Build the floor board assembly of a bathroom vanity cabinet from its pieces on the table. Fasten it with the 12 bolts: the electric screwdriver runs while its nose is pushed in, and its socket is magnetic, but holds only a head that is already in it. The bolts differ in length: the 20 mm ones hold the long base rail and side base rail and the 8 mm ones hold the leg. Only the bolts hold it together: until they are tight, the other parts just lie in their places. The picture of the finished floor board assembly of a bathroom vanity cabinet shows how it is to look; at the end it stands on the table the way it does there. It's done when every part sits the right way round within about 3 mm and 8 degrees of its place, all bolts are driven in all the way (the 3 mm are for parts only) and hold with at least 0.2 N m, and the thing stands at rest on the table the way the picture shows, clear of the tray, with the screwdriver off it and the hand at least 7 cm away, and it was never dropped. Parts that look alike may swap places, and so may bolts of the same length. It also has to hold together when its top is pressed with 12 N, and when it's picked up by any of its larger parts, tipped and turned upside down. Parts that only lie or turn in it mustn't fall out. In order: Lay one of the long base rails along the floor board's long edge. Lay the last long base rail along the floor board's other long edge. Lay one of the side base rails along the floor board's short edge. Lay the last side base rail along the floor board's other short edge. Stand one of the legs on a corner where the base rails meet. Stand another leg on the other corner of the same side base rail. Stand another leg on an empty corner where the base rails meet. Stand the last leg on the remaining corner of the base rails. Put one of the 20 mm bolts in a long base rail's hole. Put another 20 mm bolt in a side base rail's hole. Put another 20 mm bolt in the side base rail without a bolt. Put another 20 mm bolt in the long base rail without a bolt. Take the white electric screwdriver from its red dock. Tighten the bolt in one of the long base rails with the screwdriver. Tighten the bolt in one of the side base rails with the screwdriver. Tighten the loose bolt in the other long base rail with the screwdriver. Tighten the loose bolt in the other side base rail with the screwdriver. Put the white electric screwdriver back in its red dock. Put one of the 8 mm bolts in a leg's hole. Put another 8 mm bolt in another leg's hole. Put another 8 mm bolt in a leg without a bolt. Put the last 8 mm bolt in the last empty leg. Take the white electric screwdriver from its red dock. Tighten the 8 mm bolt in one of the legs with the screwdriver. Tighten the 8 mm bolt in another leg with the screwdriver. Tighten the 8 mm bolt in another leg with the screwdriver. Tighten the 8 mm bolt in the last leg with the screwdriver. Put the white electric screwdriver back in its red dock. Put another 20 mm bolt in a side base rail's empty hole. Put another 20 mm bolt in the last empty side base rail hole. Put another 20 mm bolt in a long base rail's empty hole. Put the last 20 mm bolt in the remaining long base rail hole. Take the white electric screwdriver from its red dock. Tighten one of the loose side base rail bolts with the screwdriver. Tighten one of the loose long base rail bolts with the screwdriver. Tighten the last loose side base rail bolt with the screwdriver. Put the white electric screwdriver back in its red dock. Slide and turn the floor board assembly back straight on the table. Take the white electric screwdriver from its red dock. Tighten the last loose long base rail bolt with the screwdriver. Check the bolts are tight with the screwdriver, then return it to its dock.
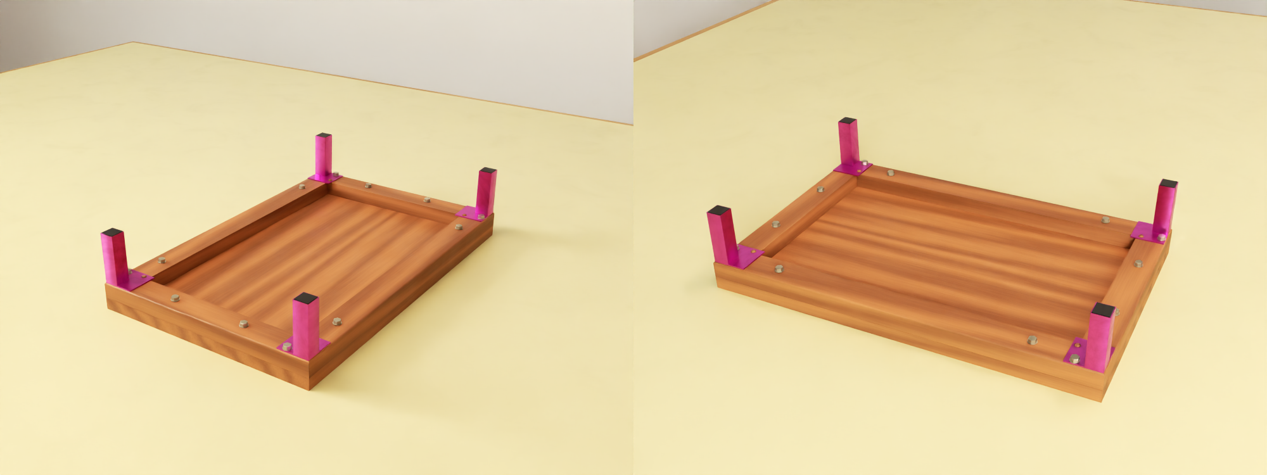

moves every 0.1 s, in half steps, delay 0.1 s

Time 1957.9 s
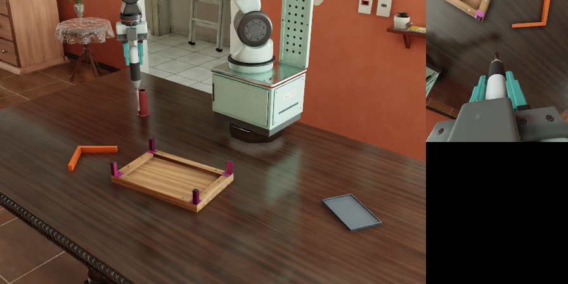C528 R434644650500600500401500487033e496535665

R475478601502488501500
R482478601500488500500
R487478604500490500500
R493480603502490501500
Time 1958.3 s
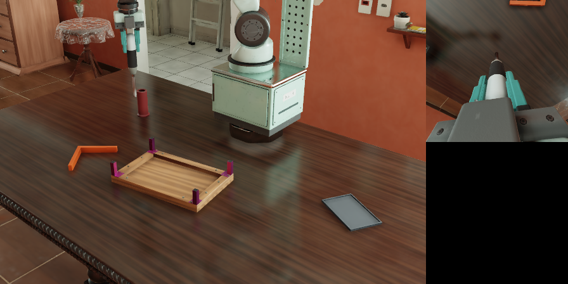C528 R429640671500600500402500479033e496535672

R499480604502488501500
R503484602500488500500
R506492593500490500500
R507500576
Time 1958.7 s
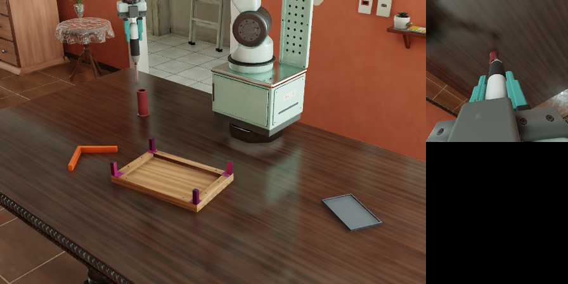C528 R429636693500600500404500471033e497535678

R507510555503496499500
R505516532500496500500
R503518514
R501514506500500500500
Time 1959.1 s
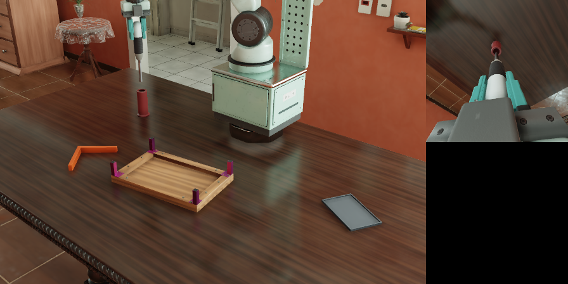C528 R431639703500600500405500468033e496536682

hold
hold
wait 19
R500500500
R500506500
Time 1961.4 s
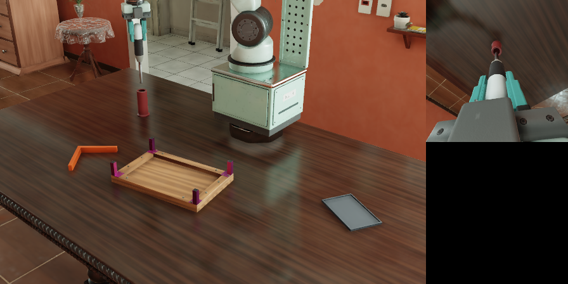C528 R431641703500600501405500468033e495536683

R499514502
R498524503
R499538502
R500554500e472516517
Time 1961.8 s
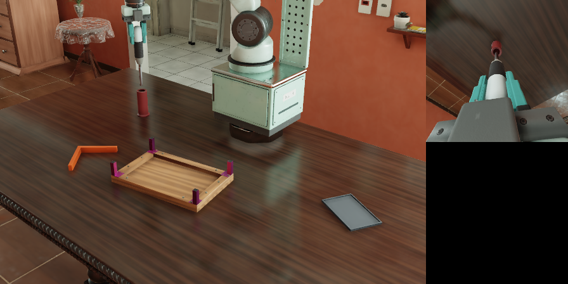C528 R431644703500600501405500468033e493537684

R501566498
R503570499
R500568500
R502564501
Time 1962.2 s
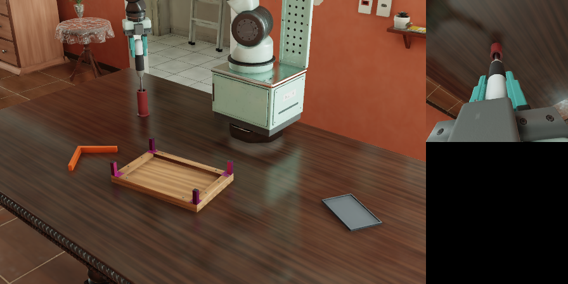C528 R431657703500600501405500468033e487541687

R500552500
R500542500
R500528500
R502518501
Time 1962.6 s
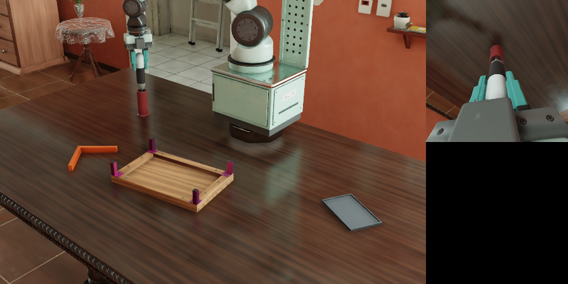C528 R431669703500600501405500468033e479546690

R500510500
R500506500
hold
hold
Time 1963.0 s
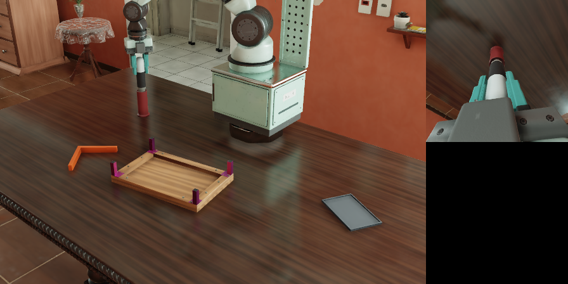C528 R431672703500600501405500468033e478548690

hold
hold
hold
R500502500500500500517
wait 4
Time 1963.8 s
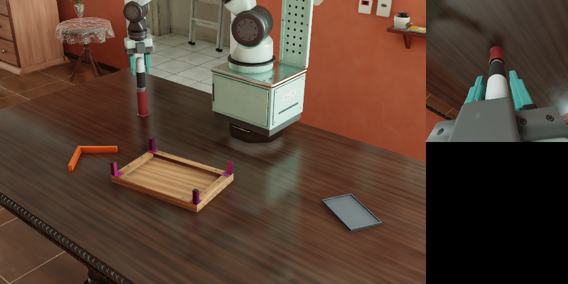C528 R431672703500600500405500468050e477548690

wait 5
R500498500
R500488500
R500474500
R499450502
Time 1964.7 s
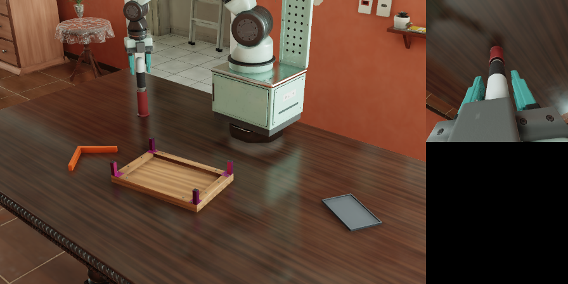C528 R431671703500600500405500468050e478548690

R498428503
R499418502
R499418502
R500438500
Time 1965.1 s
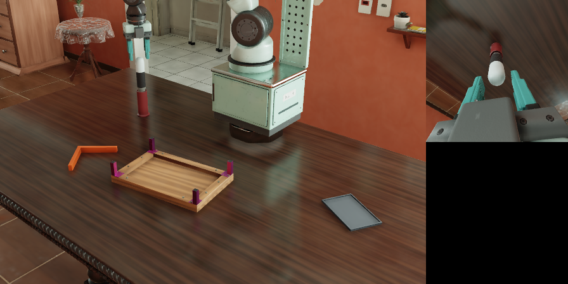C528 R431656704500600501405500468050e486542688

R500458500
R500480500
hold
hold
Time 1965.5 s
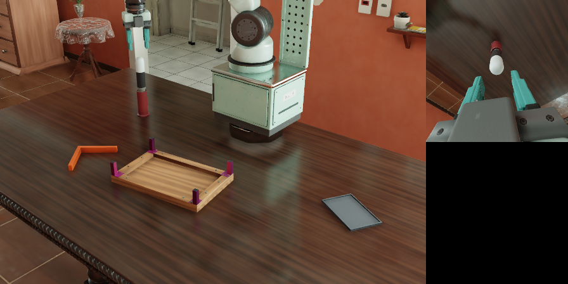C528 R431648704500600500405500468050e491538686

hold
hold
hold
hold
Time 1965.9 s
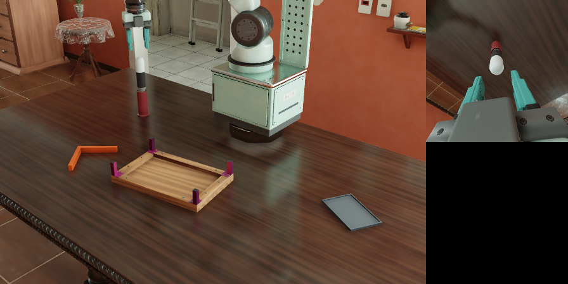C528 R431648704500600500405500468050e491538686

hold
hold
hold
hold
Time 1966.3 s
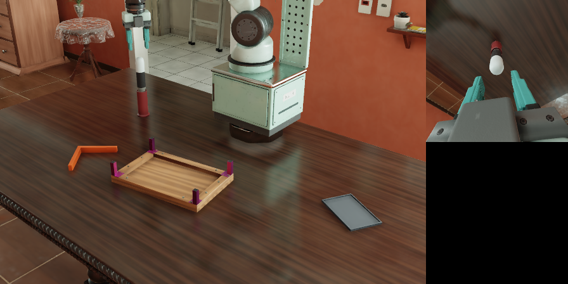C528 R431648704500600500405500468050e491538686

done
